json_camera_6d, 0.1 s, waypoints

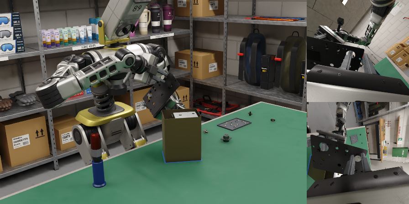R 37 -99 1461, 67 29 69, 34 -94 6, 19. L -24 -7 1514, -68 -28 -68, -61 72 32, 32. Base. Camera 1420, -4 -95 -30
{"right": {"position": [0.037, -0.099, 1.461], "rotation": [-0.661, -0.197, 0.724, 0.342, -0.938, 0.057], "gripper": 0.019}, "left": {"position": [-0.024, -0.007, 1.514], "rotation": [-0.400, -0.635, 0.661, -0.613, 0.721, 0.323], "gripper": 0.032}, "base": [0.000, 0.000, 0.000]}

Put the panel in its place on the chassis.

{"right": {"position": [0.037, -0.100, 1.461], "rotation": [-0.660, -0.202, 0.724, 0.341, -0.939, 0.049], "gripper": 0.000}, "left": {"position": [-0.024, -0.007, 1.515], "rotation": [-0.400, -0.635, 0.661, -0.612, 0.722, 0.323], "gripper": 0.000}, "base": [0.000, 0.000, 0.001]}
